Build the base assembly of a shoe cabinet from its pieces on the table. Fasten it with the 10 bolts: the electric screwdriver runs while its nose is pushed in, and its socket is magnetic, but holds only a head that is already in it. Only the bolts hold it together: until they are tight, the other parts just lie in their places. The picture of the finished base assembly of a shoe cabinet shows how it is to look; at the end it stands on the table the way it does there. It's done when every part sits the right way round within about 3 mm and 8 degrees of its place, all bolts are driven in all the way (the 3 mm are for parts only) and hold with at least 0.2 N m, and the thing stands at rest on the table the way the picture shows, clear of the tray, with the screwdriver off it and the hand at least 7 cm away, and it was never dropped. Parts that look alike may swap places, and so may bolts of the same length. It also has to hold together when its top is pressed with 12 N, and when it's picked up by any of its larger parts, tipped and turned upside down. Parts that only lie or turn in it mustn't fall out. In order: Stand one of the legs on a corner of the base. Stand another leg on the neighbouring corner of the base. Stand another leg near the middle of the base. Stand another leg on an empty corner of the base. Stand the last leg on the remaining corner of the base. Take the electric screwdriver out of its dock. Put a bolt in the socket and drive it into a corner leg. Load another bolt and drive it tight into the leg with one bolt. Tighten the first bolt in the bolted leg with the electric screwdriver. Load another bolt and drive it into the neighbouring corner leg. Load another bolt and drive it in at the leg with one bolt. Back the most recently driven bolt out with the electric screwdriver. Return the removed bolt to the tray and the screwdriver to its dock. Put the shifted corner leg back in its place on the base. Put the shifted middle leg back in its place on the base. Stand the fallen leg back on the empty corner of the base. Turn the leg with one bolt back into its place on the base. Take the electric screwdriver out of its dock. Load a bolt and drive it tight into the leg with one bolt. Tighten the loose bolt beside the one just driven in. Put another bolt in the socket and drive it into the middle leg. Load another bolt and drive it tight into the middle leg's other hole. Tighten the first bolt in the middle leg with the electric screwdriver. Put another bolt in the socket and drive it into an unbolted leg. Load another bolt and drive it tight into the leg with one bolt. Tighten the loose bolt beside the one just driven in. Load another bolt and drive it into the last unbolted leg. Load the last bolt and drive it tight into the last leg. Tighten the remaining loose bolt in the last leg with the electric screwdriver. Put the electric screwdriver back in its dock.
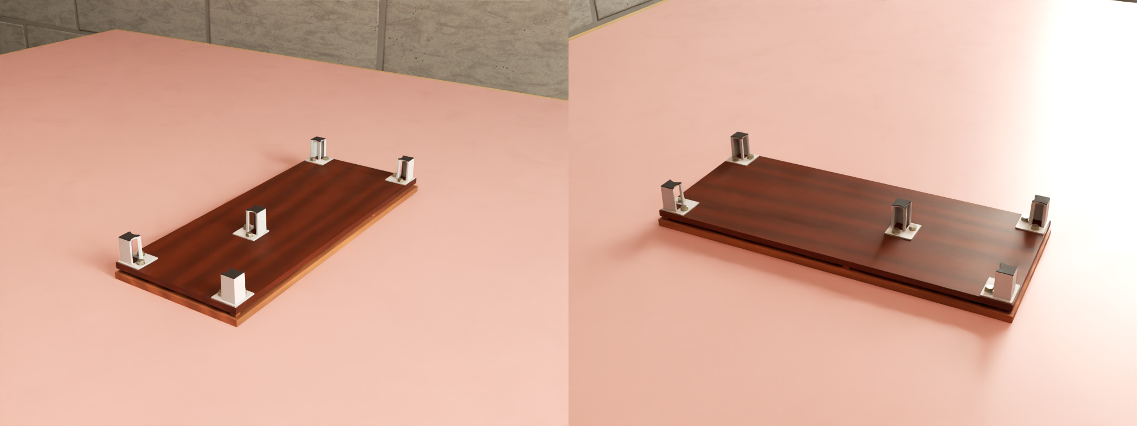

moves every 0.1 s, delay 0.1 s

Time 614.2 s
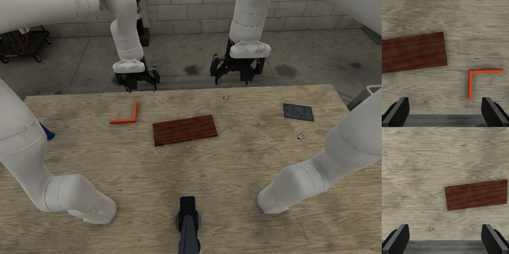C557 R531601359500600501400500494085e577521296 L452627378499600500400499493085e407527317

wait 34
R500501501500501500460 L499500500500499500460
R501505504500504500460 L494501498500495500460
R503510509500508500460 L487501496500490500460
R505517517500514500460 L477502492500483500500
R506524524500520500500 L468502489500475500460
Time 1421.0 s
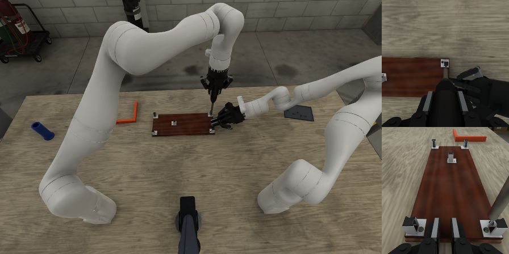C557 R527690384414550495494499600013e647596363 L524649396501600504600499507028e466558342

hold
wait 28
L500501500
L500503500
L499505500
L499506501
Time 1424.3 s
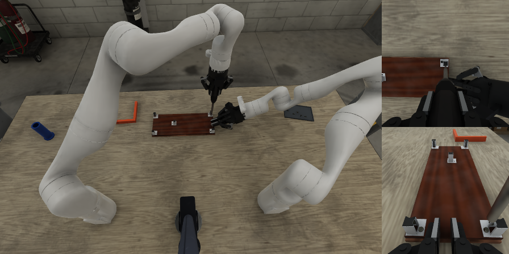C557 R527690384414550495494499600013e648596363 L525649396501600504600499507028e466558342

L500507502
L500507502
L500506501
L500504501
hold
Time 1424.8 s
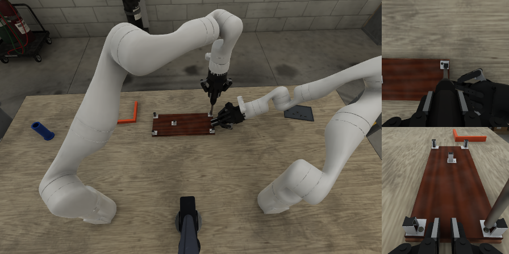C557 R527690384414550495494499600013e648596363 L524653397501600504600499507028e466559343

L499502500
L499501500
L499501500
L500501501
L500502501
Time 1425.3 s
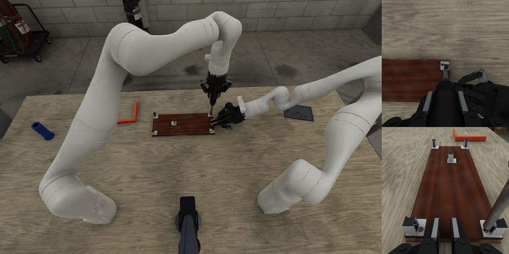C557 R527690384414550495494499600013e648596363 L524655397501600504600499507028e466559343

L500503500
L500503500
L500503499
L499505499
L499507499
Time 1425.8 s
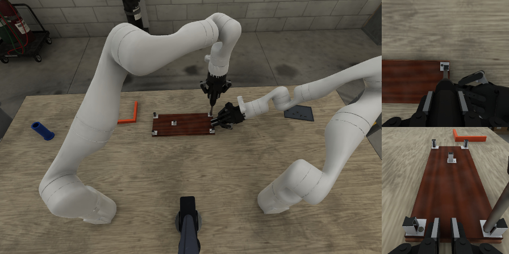C557 R527690384414550495494499600013e648596363 L524656397501600504600499507028e466560344

L499507499
L499507499e498502504
hold
L498506499
hold
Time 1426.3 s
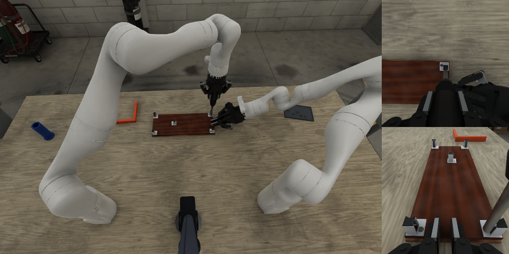C557 R527690384414550495494499600013e648596363 L524656397502600504600498507028e465559344

L499506499
hold
hold
L498506500
L498506499
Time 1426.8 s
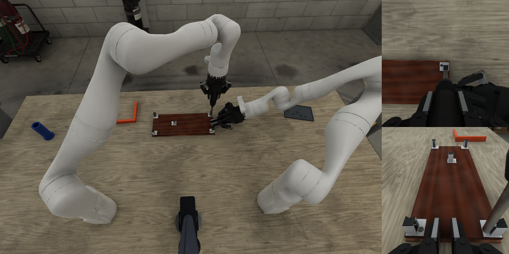C557 R527690384414550495494499600013e647596363 L524657397502600504600498507028e465559344

L499504499
L500501500
L500499500
L500499500
hold
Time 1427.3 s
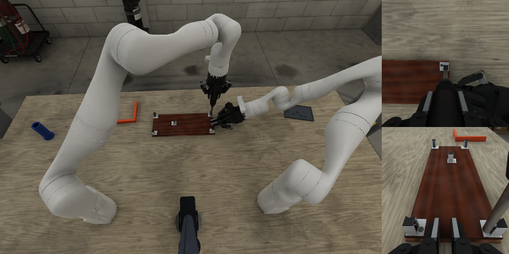C557 R527690384414550495494499600013e648596363 L524656397501600504600499507028e465560345

hold
hold
hold
hold
hold
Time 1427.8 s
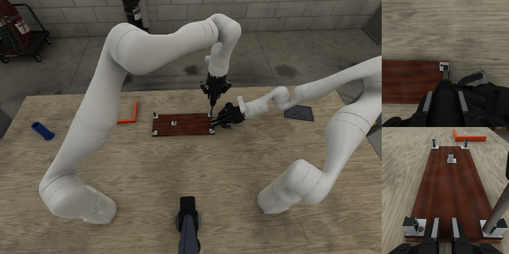C557 R527690384414550495494499600013e648596363 L524656397501600504600499507028e466560344

hold
hold
hold
hold
hold
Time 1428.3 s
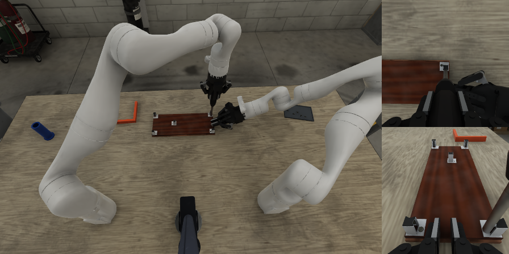C557 R527690384414550495494499600013e648596363 L524656397501600504600499507028e466560344

hold
L499501500
L498503499
L498505499
L498507499
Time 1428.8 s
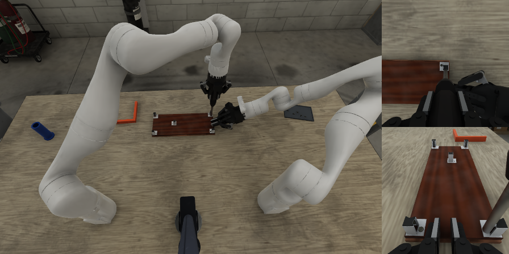C557 R527690384414550495494499600013e648596363 L524656397502600504600498507028e465559344

L499508500
hold
L499506499
hold
hold
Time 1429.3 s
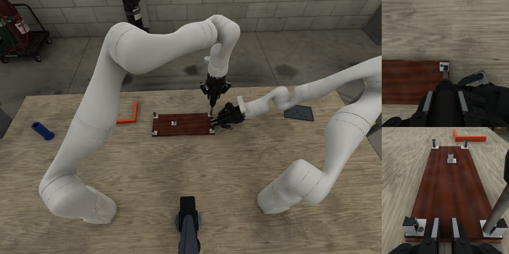C557 R527690384414550495494499600013e648596363 L524657397502600504600498507028e465559344

hold
L498507499
hold
hold
L499506499
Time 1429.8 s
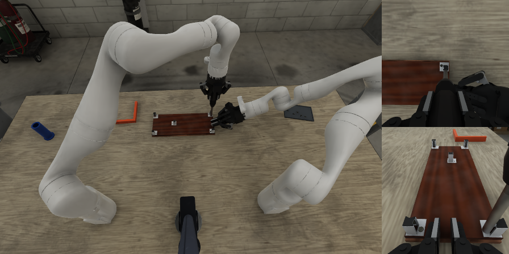C557 R527690384414550495494499600013e648596363 L524657397502600504600498507028e465559344

hold
hold
hold
hold
hold
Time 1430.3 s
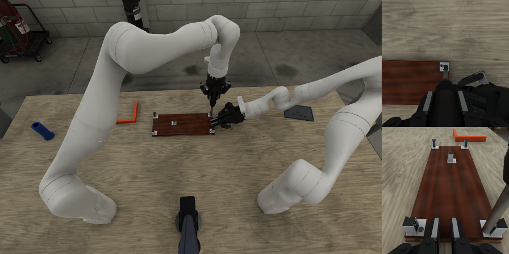C557 R527690384414550495494499600013e647596363 L524657397502600504600498507028e465559344

hold
L499506499
hold
hold
L499507499
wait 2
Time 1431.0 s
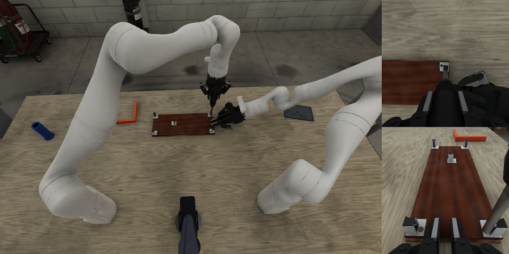C557 R527690384414550495494499600013e647596363 L524657397502600504600498507028e465559344

L499504499
L499500500
L500498501
hold
hold
L499500500500500501500
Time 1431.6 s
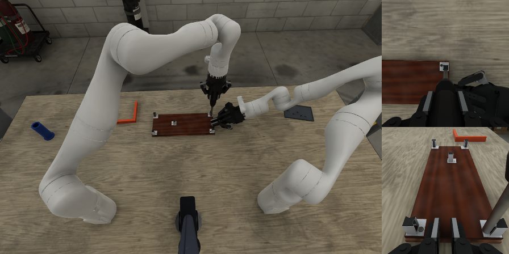C557 R527690384414550495494499600013e647596363 L524657397501600503600498507028e465560345

hold
hold
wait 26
L500499500
L500498500
L500496500
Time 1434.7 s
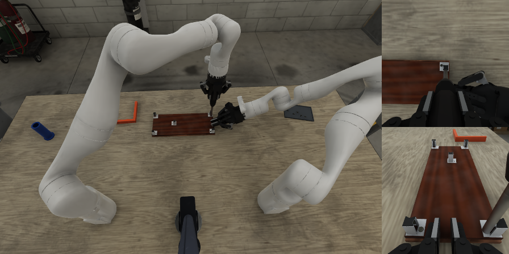C557 R527690384414550495494499600013e648596363 L524657397501600503600498507028e465560345

L500494499
L500491499
R500502500 L500489498
R501500500 L501489498
R503496500 L501489498
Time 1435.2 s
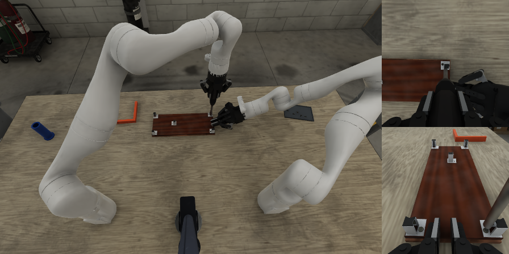C557 R527690384414550495494499600013e647596363 L524654397500600503600499507028e466560344

R507490500 L501487499
R510485501 L500488499
R516484502497502499500 L500491499
R520485502492505497496 L501494500
R524489504487508496500 L500497500
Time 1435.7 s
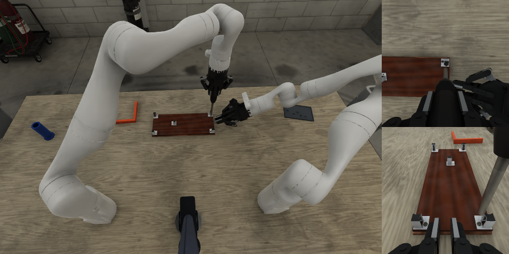C557 R532684384414551496496503600013e648589359 L524649396501600504600499507028e465558343

R525493505483511494500 L500499500
R526497507479514493500
R524499506476516492500
R524500506475517492500
R523499506476518492500
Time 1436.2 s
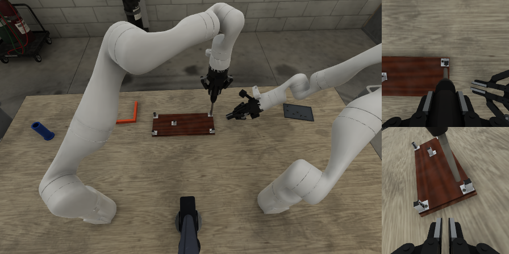C557 R546681387420560496523537590008e640571354 L524648396500600503600499507028e465558343

R524500506478518492500
R524500505479518492500
R523500504480518492500
R522500505480518492500
R522500506481519492500
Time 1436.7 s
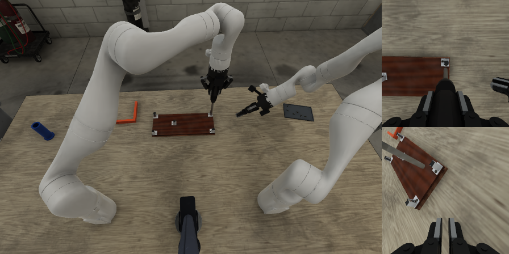C557 R559681390428569496555562556008e628559353 L524648396500600503600499507028e465558343

R521500505482519492500
R522500505482520493500
R522501505482520493500
R522500505483520492500
R521500505484520492500
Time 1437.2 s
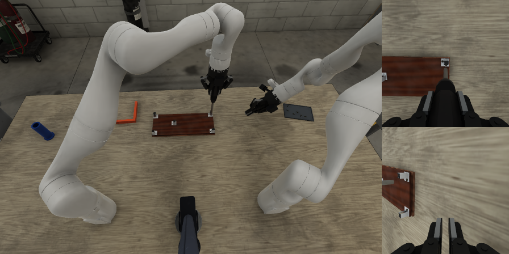C557 R571681393436576496576564508008e618553354 L524648396500600503600499507028e465558343

R521499504485521493500
R521500504485521493500
R521500505485521493500
R521500506485521493500
R522500505486522492500
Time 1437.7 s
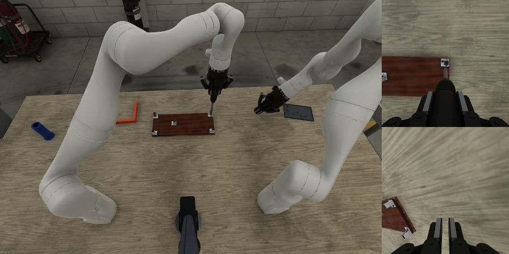C557 R582681395444583497577550461008e610550355 L524648396500600503600499507028e465558343

R522500505487523492500
R522500504488523493500
R522500504488523493500
R522500505488523493500
R522499506489524493500
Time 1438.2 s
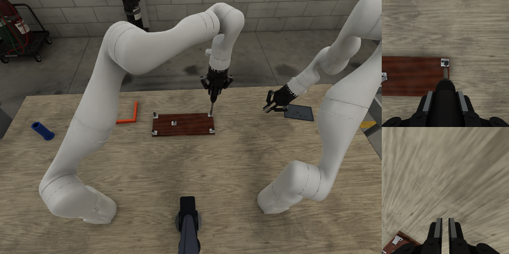C557 R594681397455589498556527422008e603548356 L524648396500600503600499507028e465558343

R523500505489524493500
R522500505490525493500
R522501505490525493500
R522501504491525493500
R522500504491525493500
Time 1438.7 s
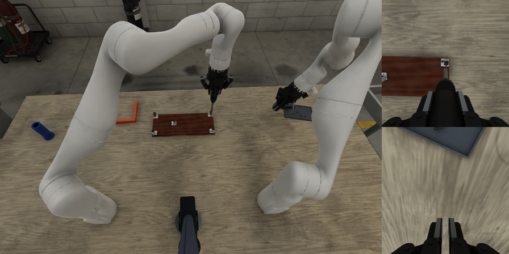C557 R607681400465594499516505401008e597549359 L524648396500600503600499507028e465558343

R522500504492526493500
R522500504493526493500
R523499505493526492500
R523499506494527493500
R522500506495527493500
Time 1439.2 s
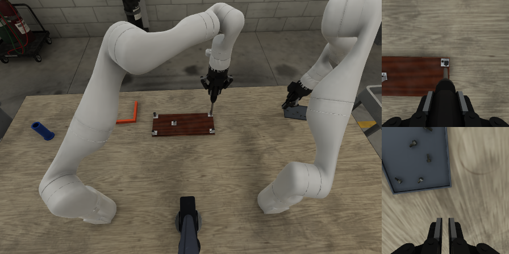C557 R618680402477597500468492406008e591551363 L524648396500600503600499507028e465558343

R523500505495527493500e486509511
R522500505496527493500
R524500504496528493500
R524500505497528493500
R522500506498527493500
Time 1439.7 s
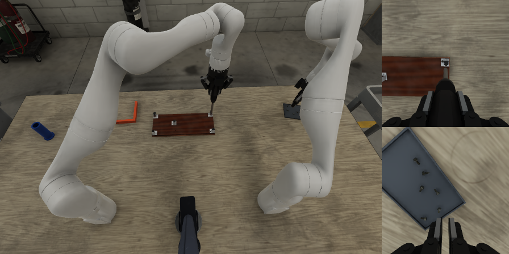C557 R631680404490599501424493435008e585556368 L524648396500600503600499507028e465558343

R521503505499525494500
R517507504500521495500
R513512503500516496500
R508517502500510497500
R505518502500505498500
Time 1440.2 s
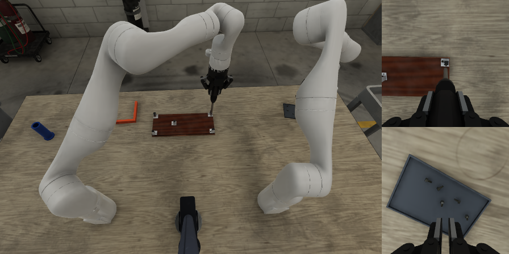C557 R640684406499600501405500469008e582562374 L524648396500600503600499507028e465558343

R501514501
R501509500500501500500
R500504500
hold
hold
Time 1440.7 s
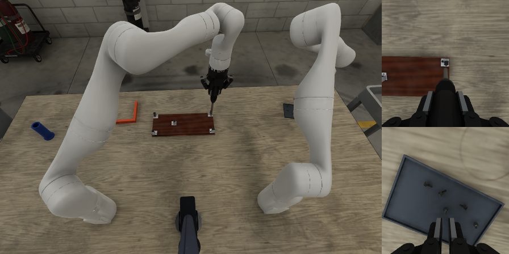C557 R640690407500600501404500472008e583566377 L524648396500600503600499507028e465558343

hold
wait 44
R500501500
R500504499500501500500
R501507499500502500500
R501508499500503500500
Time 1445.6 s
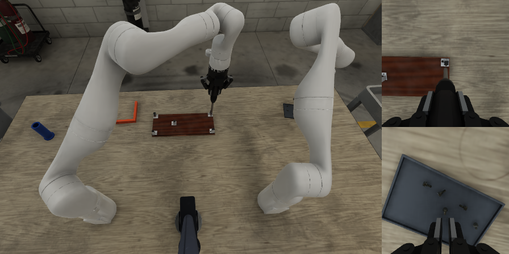C557 R640691407500600501404500473008e583566377 L524648396500600503600499507028e465558343

R500508499
R499508499
R500506499
R500503500
hold
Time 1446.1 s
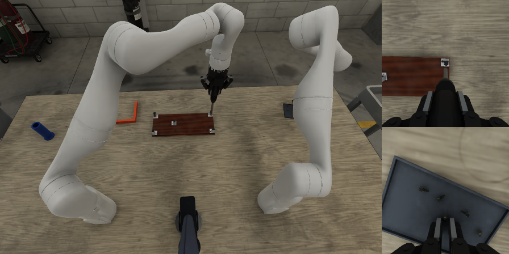C557 R640694406500600501403500475008e583568378 L524648396500600503600499507028e465558343

R500502500500500500495
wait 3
R500499500
hold
R500502500
hold
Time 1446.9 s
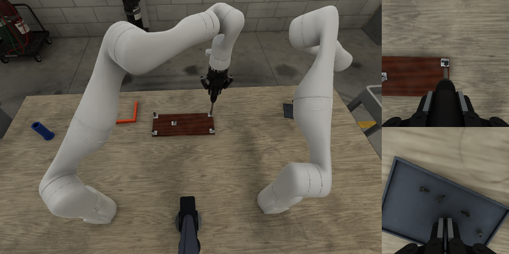C557 R640694406500600501403500475002e583568378 L524648396500600503600499507028e465558343

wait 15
R499500499 L499498499500501499500
R499497499 L496497497501502498500
R499492500 L491494495501505496500
R500486501500499500500 L485490491502508494500
R497484500500496501500 L479486488503511492500
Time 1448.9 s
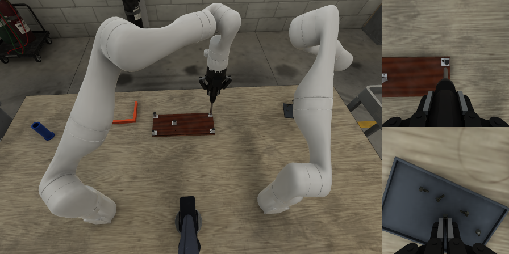C557 R640692406500600501403500475002e583567377 L522648395503600504600496503028e461554341

R493484498500491502500 L475483485504514490500
R488486497499485503500 L473482483504515489500
R482491496499478504500 L473482481505515489500
R477495496500474505500 L475482481505515490500
R475497495501471505500 L476483483505514491500
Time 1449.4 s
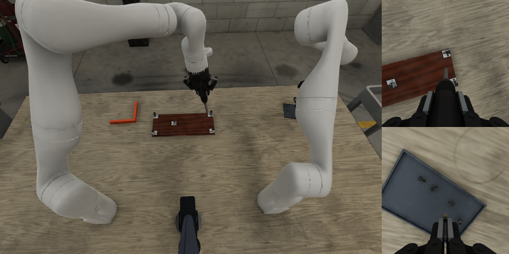C557 R634685405495600500414496450002e583560372 L508639386525597509594478475028e432533328

R474498495501470506500 L477485486505512492500
R474498496502470506500 L479487487505511492500
R474498495503470507500 L484491489504509493500
R474499494503470507500 L489497492503507495500
R474498494504470507500 L495504495502505497500
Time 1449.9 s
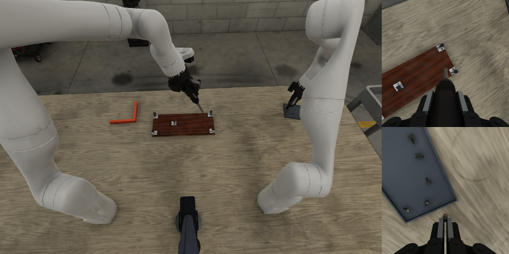C557 R620684402485599498454491411002e586554366 L498633379540591512583469454028e417527317

R473497494504470507500 L499508498502503498500
R474497494505471507500e505493492 L501510500
R474498495505471507500 L502509501
R474499494506471508500 L503505501
R474498495507471508500
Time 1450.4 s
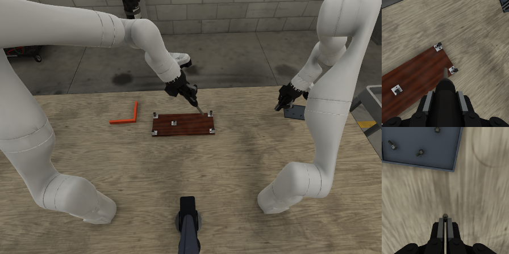C557 R608683400475597495504496400002e588551363 L498637378543590512581468450028e416528319

R474498495508471508500
R474498495508472508500
R475498495508472508500
R475497495509472508500
R475497495510473508500
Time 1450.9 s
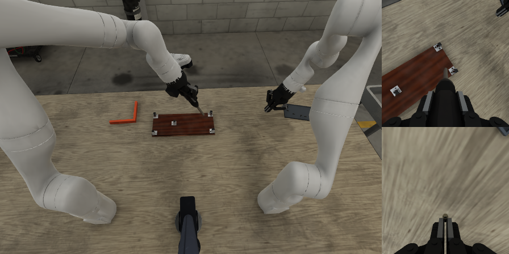C557 R594682397465593492554513417002e593548359 L498638378542590512581468450028e417528319

R475498495510473508500
R475497495510473509500
R475497495511473509500
R475498495512474509500
R474498494512474509500
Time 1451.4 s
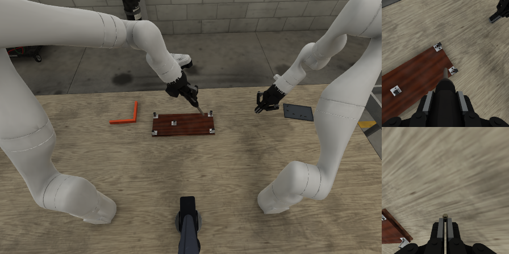C557 R580681395456589490583536458002e599547357 L498638378542590512581468450028e416528319

R474498494513474509500
R474498495514475509500
R473498495514475509500
R474497495514475509500
R474497494514475510500
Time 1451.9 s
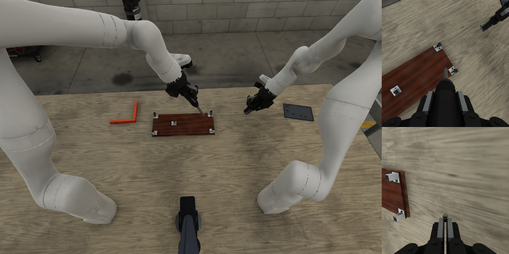C557 R566680393448584488584553511002e605548355 L498638378542590512581468450028e417528319

R476498494515476510500
R475499494516476510500
R475497495517476510500
R475498495518476510500
R475497495518476511500
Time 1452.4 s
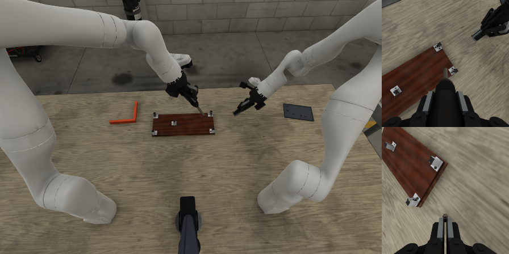C557 R552678390440579485557555561002e612552356 L498638378542590512581468450028e417528319

R474498495518477511500
R472498494519477511500e515514506
R472498494521477511500
R472498495522477512500
R472499495521478511500
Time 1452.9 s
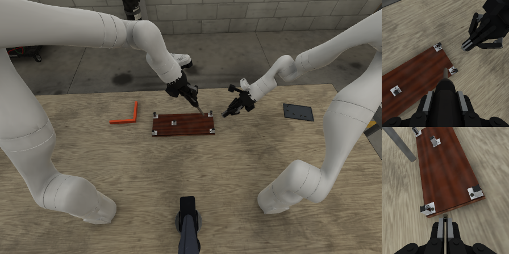C557 R537677387432572484513533593002e620559359 L498638378542590512581468450028e417528319

R471501494519481510500
R474502495515485508500
R479504496510490506500
R484505496506494504500
R489506497503498502500
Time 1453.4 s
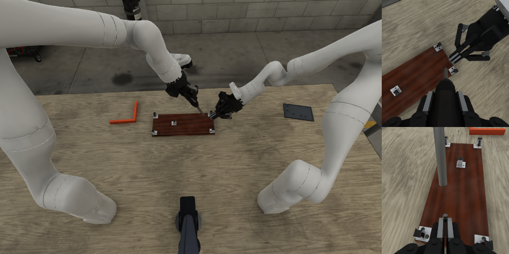C557 R522678384426565482478501597002e627571365 L498638378542590512581468450028e417528319

R494504499
hold
hold
hold
R500500500
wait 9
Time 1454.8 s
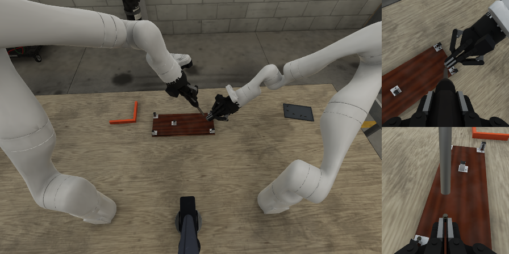C557 R520679383426565483477500597002e627572366 L498638378542590512581468450028e417528319

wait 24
L500500500
L501501500
L502503500
L503505501
L503507502
L504509502
L505508501
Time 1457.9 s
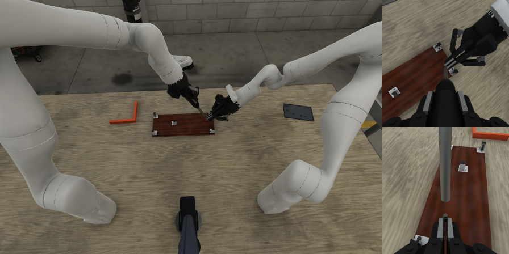C557 R520679383426565483477500597002e627572366 L499640379542590512581468450028e418529321

L505507501
L504505501
L502503501
L501501500
L501502500
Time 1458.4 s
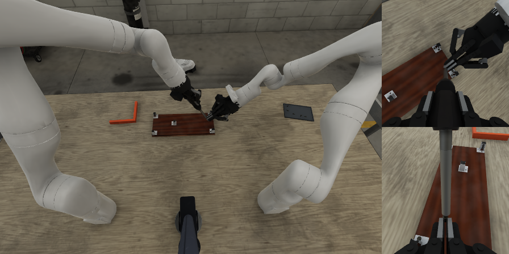C557 R520679383426565483477500597002e627572366 L501644379542590512581468450028e419530324

hold
L500501500
L500500500503506500500
L500500499507516501500
L499500499510522502500
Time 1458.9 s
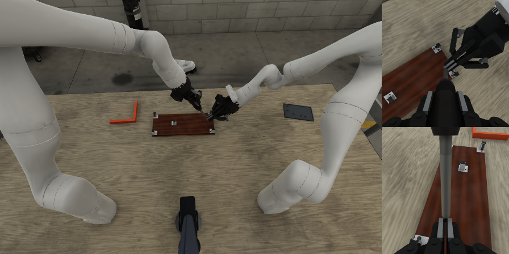C557 R520680383426565483477500597002e627572366 L502645379543590512577470444028e418530325

L499500500510524502500
L499500501510524502500
L500500501511525502500
L501500501510522502500
L501500500507516502500
